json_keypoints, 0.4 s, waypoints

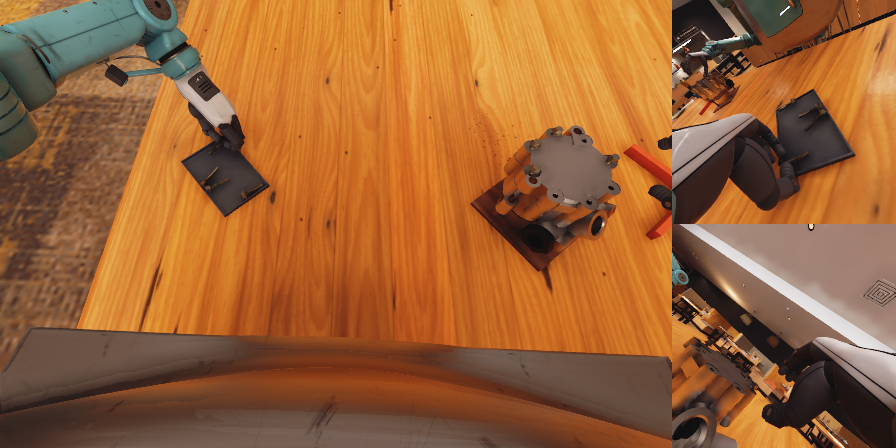R 394 -396 172, 72 27 -64, 60 23 77, 48, tips 15 16 124, 21 78 125, 4 79 125. L 533 232 3, -8 6 -99, 50 86 1, 3, tips 18 -34 105, 18 -60 107, 7 -44 73. Base. Head 3 66. Camera 157 3 504, 40 2 -92, 4 -100 0
{"right": {"points": [308.2, -427.8, 249.4, 374.0, -403.4, 146.3, 414.6, -387.6, 198.2], "thumb": [15.0, 15.8, 124.1], "index": [21.0, 78.3, 125.0], "middle": [4.2, 78.8, 125.3]}, "left": {"points": [542.4, 225.4, 122.2, 538.3, 242.1, 2.9, 526.8, 222.4, 2.7], "thumb": [17.7, -33.9, 105.4], "index": [18.3, -59.8, 106.7], "middle": [6.6, -43.6, 72.8]}, "base": [0.0, 0.0, 0.000], "head": [0.044, 1.159]}

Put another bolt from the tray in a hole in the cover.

{"right": {"points": [308.0, -427.8, 249.0, 373.6, -403.5, 145.8, 414.4, -387.5, 198.0], "thumb": [15.0, 15.5, 124.1], "index": [21.1, 78.5, 125.0], "middle": [4.3, 79.0, 125.3]}, "left": {"points": [541.5, 223.0, 117.7, 537.6, 238.9, -1.6, 526.5, 221.9, -1.8], "thumb": [18.5, -37.7, 104.0], "index": [18.6, -57.8, 106.3], "middle": [6.6, -43.6, 68.5]}, "base": [0.0, -0.2, 0.000]}
